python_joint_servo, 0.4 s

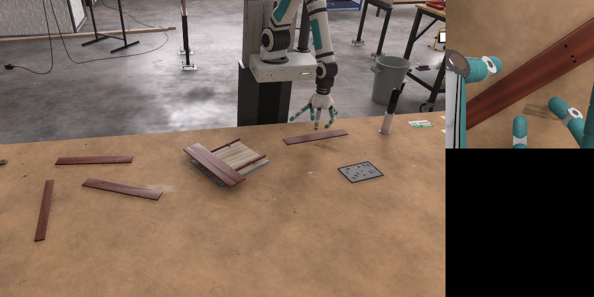R joints -18 21 131 -1 28 10, 426 119 67, 0 0 -100, 99 14 0, 70, tips 0 -43 147, 113 -37 129, 25 35 147, -25 35 147, -113 -36 129. Torso joints 635. Base. Camera 1744 -494 864, -82 11 -56, 14 99 0
arm.servo_j([-0.315, 0.363, 2.293, -0.009, 0.487, 0.174])
arm.gripper.move(0.070)
arm.move_thumb(0.000, -0.043, 0.147)
arm.move_index(0.113, -0.037, 0.129)
arm.move_middle(0.025, 0.035, 0.147)
arm.move_ring(-0.025, 0.035, 0.147)
arm.move_little(-0.113, -0.036, 0.129)
torso.move(0.635)
base.move(0.000, 0.000, 0.000)

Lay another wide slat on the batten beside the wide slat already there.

arm.servo_j([-0.313, 0.398, 2.290, 0.011, 0.455, 0.153])
arm.move_middle(0.025, 0.034, 0.147)
arm.move_ring(-0.025, 0.034, 0.147)
arm.move_little(-0.112, -0.037, 0.129)
